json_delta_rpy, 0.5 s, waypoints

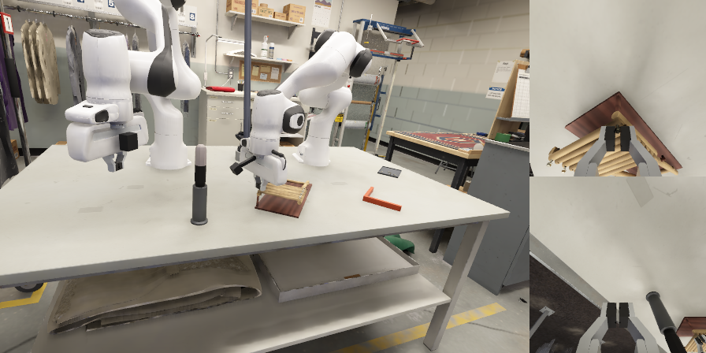R 577 -506 171, 0 1 -100, -80 60 1, 3. L 519 -114 79, 1 1 -100, -96 -27 -1, 6. Camera 1292 -425 406, -87 36 -33, 35 93 10

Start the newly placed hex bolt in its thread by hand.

{"right": {"position": {"x": 0.0, "y": -0.2, "z": 0.1}, "rotation": {"roll": 0.2, "pitch": -0.5, "yaw": 0.1}, "grip": 0.08}, "left": {"position": {"x": 0.1, "y": 0.0, "z": 2.0}, "rotation": {"roll": 0.0, "pitch": 0.1, "yaw": -6.8}, "grip": 0.08}}
